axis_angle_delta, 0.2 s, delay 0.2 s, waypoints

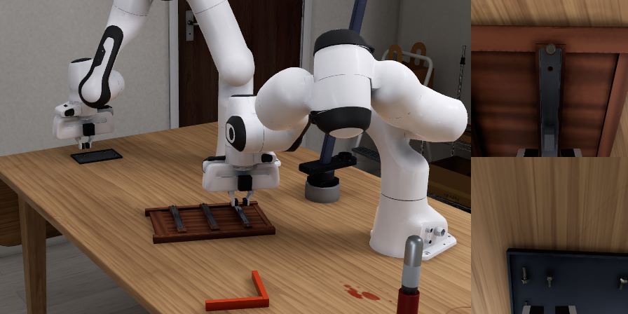R 430 -697 44, 0 0 -100, -100 3 0, 8. L 301 18 56, 3 2 -100, -94 35 -2, 16. Camera 1359 1529 774, -54 -78 -31, -83 56 2

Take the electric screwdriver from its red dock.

right position: 0.0 0.0 0.0; gripper: 0.9
left position: 0.2 1.1 2.3; rotation: 0.00 0.00 1.00 4.0; gripper: 5.5
